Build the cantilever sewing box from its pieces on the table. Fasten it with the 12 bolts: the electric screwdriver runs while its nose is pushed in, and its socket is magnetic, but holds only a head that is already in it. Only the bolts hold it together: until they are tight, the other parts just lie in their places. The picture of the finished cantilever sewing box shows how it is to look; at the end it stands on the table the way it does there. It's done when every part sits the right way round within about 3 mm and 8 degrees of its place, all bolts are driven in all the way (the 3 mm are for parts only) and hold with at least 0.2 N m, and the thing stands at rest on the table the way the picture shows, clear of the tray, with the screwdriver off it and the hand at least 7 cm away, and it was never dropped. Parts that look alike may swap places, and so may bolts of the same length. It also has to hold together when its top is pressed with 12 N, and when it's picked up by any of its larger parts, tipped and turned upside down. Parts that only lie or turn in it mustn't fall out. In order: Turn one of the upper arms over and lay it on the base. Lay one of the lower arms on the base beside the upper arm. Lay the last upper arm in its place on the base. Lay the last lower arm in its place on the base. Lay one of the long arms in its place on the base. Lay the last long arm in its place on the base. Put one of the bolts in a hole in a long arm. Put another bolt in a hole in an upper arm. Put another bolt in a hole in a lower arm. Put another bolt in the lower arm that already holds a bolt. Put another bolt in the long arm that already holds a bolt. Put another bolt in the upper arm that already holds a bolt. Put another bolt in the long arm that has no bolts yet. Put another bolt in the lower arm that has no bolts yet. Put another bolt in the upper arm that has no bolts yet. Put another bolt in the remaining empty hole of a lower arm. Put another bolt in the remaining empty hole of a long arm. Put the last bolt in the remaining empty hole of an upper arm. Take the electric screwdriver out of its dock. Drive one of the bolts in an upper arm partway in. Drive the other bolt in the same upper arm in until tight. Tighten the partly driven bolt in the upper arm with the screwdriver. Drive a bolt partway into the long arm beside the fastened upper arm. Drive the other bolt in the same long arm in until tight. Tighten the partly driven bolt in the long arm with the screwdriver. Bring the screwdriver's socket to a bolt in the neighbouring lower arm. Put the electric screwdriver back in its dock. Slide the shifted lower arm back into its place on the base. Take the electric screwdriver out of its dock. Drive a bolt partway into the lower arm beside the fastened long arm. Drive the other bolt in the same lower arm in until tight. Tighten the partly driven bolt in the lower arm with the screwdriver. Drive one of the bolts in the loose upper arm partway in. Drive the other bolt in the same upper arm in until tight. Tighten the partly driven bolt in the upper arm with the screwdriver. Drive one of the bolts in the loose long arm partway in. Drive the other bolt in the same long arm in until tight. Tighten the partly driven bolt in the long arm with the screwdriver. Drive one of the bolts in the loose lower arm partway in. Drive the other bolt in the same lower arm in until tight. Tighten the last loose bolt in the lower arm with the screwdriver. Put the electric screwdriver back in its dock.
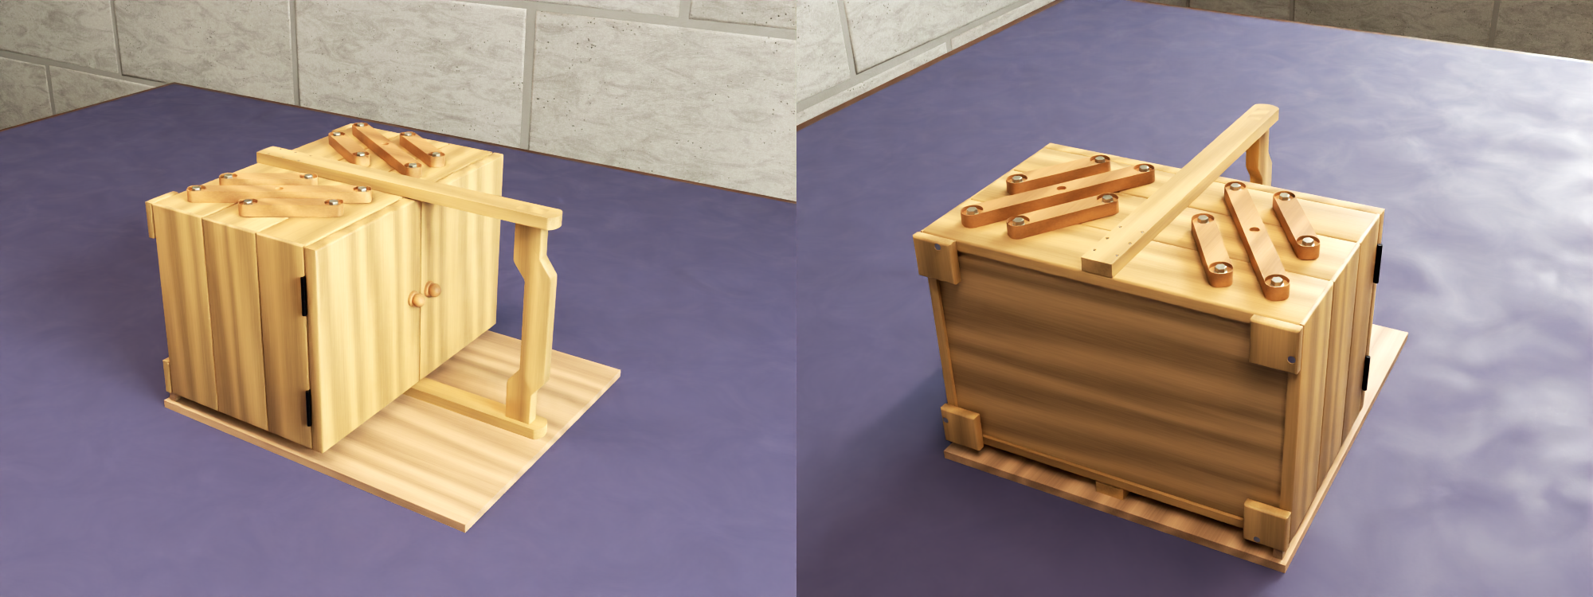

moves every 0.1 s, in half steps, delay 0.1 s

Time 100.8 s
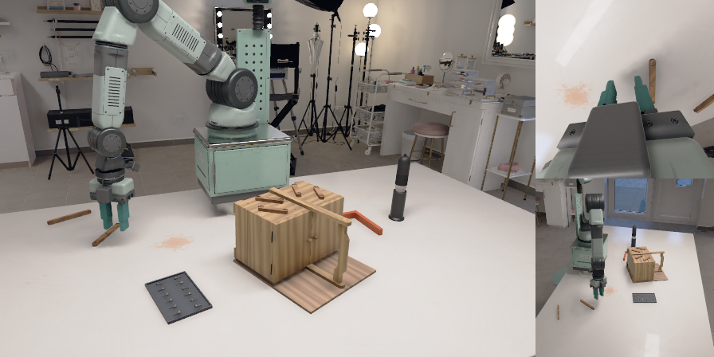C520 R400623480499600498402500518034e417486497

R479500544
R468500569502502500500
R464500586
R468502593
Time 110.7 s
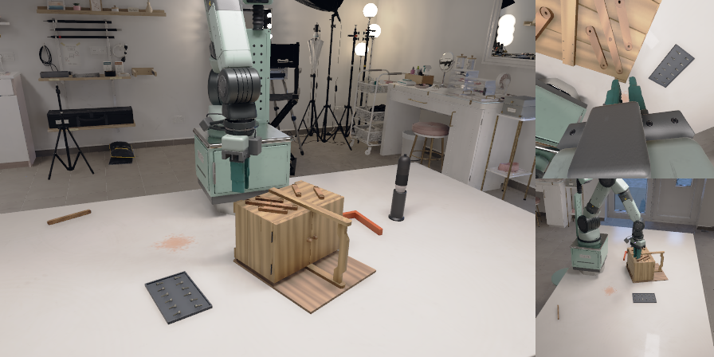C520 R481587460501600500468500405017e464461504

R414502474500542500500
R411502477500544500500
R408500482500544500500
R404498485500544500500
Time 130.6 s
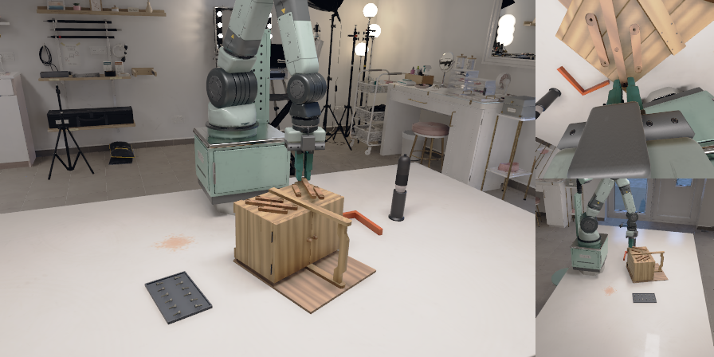C520 R521592494501600500401501486012e496459517

R498508500
R500512500
R500512500
R500510500
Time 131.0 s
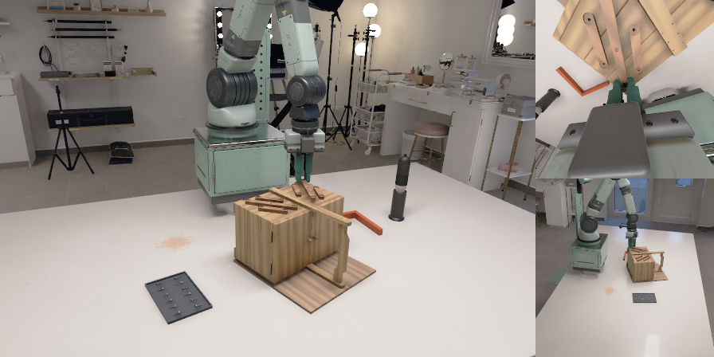C520 R521594494501600500401501486012e498460515

R500506500
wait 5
R500502500500500500514
R500502500500500500505
hold
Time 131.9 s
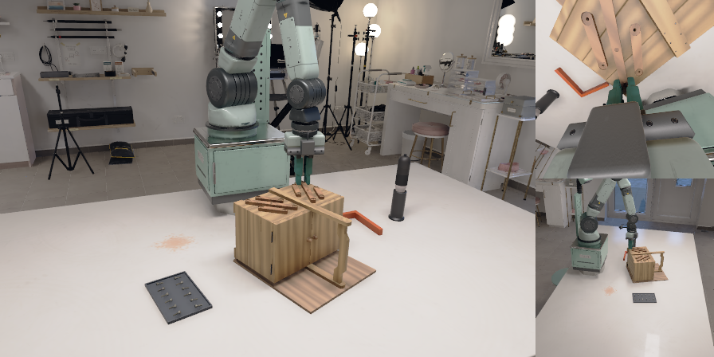C520 R521595494501600500401501486012e498460515

hold
hold
hold
R500498500
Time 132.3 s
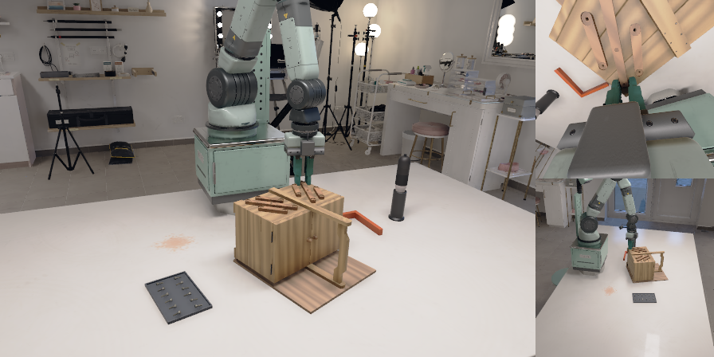C520 R521595494501600500401501486017e499460514

R500492500
R500484500
R500468498
R501458496500498500500
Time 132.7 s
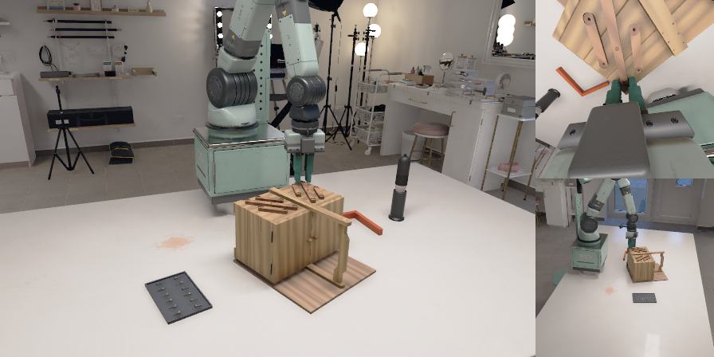C520 R520593494501600500401501486017e497459516

R503466479500488500500
R503480458500476500500e478500482
R501492430500462500500
R496498409500450500496
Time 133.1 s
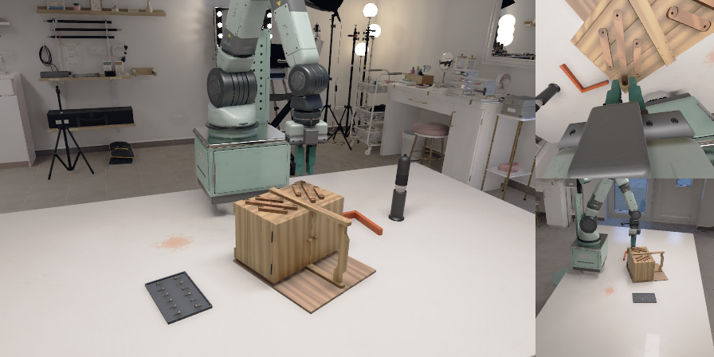C520 R521586487501600500403501474017e492457518

R487500398500442500500
R478500400500442500500
R466500401500442500500
R457500407500440500500
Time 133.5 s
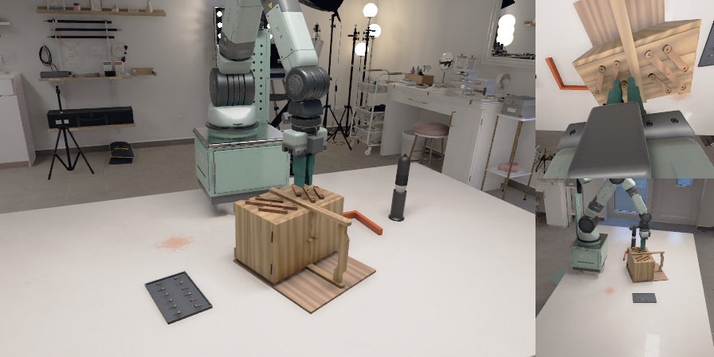C520 R517586466501600500422501437013e487461505

R448502413498440500500
R441502419498442500500
R432502425498440500500
R430504434500442500500
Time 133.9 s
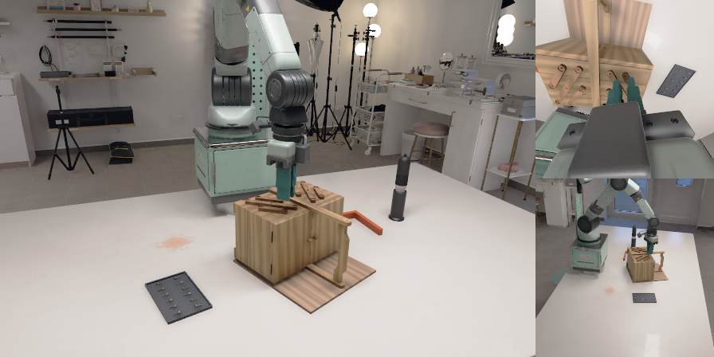C520 R506587448500600501456500410013e478467495

R421516440500440500500
R414530447498440500500
R408550457498440500500
R406564464498440500500
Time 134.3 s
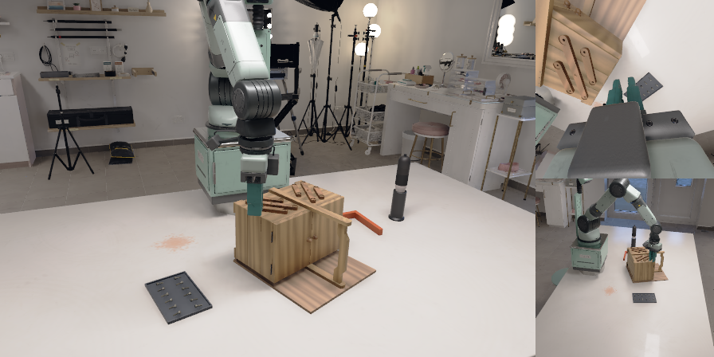C520 R488591436499600500499500400013e465472487

R406570476500442500500
R408572484500444500500
R416574492498450500500
R428574498498456500500
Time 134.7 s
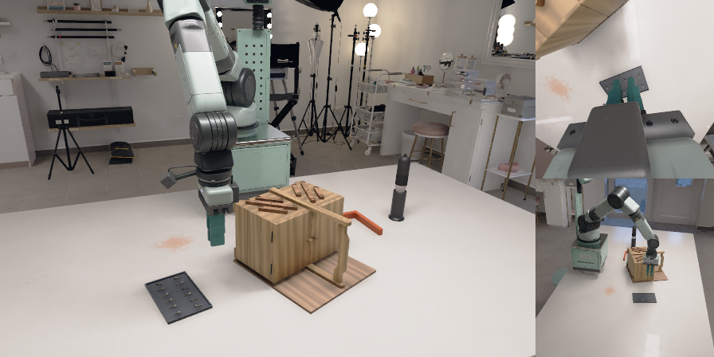C520 R469606431499600501540501408013e450483479

R453570502500472500500
R478562501500488500500
R494542499498496500500
R500520498
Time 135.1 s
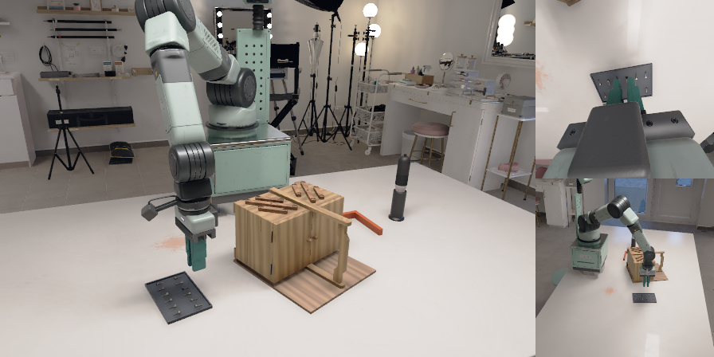C520 R460620431500600500555501417013e442494474

R500508500
hold
hold
hold
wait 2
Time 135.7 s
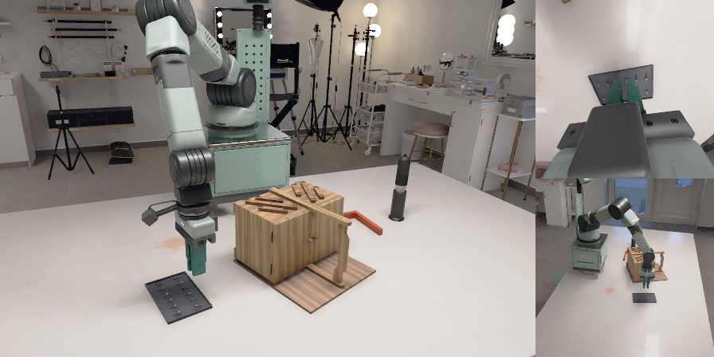C520 R460622431499600500555500417013e443495473

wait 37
R499500496
R495500489502504498500
R488502474502510498500
R477508454503514495500
R474518448503516493500
